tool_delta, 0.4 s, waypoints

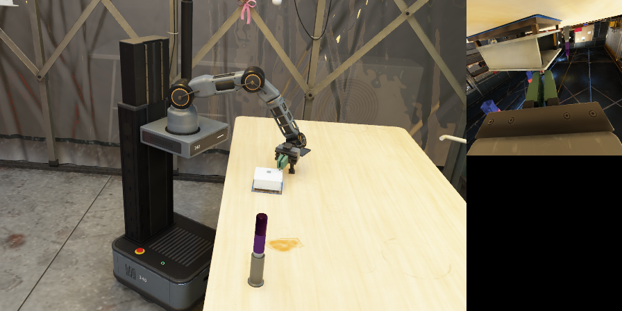R 237 769 1637, -43 18 -88, 90 0 -44, 6. Base. Camera 1613, 2 41 91, 100 -5 0

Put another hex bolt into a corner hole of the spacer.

R502500499500500500494 B500500500
